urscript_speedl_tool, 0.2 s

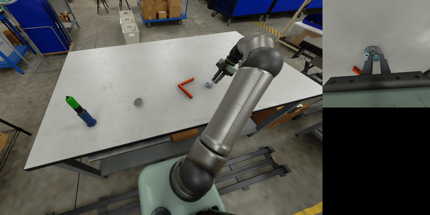R 343 502 593, -37 92 -13, 32 0 -95, 17. Base. Camera 548, 0 80 60, 100 0 0

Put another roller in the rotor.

speedl(in_tool([0.048, -0.037, 0.044, 0.12, -0.18, 0.23]), a=5)
rq_move(255)
set_base([0.000, 0.000, 0.00])
